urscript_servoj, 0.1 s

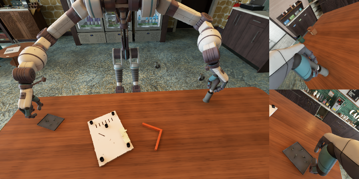R joints 10 61 -9 95 50 -49 18, 607 -577 851, 0 1 -100, 100 -8 0, 13, tips 24 34 133, 26 81 135, 9 54 92. L joints -1 70 -4 109 33 -80 84, 500 625 893, -8 -4 -100, -49 -87 8, 18, tips 20 -38 152, 35 -79 154, 9 -74 154. Torso joints 555. Base. Camera 1112 38 1487, -73 3 -68, 5 100 -2
servoj([0.1782, 1.0717, -0.1632, 1.6605, 0.8777, -0.8513, 0.3101]) # right
rq_move(227) # right
set_thumb([0.024, 0.034, 0.133]) # right
set_index([0.026, 0.081, 0.135]) # right
set_middle([0.009, 0.054, 0.092]) # right
servoj([-0.0138, 1.2248, -0.0783, 1.9060, 0.5774, -1.3978, 1.4721]) # left
rq_move(216) # left
set_thumb([0.020, -0.038, 0.152]) # left
set_index([0.035, -0.079, 0.154]) # left
set_middle([0.009, -0.074, 0.154]) # left
set_torso([0.555])
set_base([0.000, 0.000, 0.0000])

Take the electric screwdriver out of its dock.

servoj([0.1722, 1.0177, -0.1633, 1.6529, 0.7615, -0.8594, 0.4067]) # right
rq_move(234) # right
set_thumb([0.024, 0.036, 0.133]) # right
set_index([0.026, 0.078, 0.135]) # right
servoj([-0.0520, 1.2915, -0.0016, 1.9539, 0.6519, -1.4323, 1.4805]) # left
rq_move(248) # left
set_thumb([0.025, -0.070, 0.140]) # left
set_index([0.031, -0.056, 0.146]) # left
set_middle([0.008, -0.064, 0.150]) # left
set_base([0.000, 0.000, 0.0002])
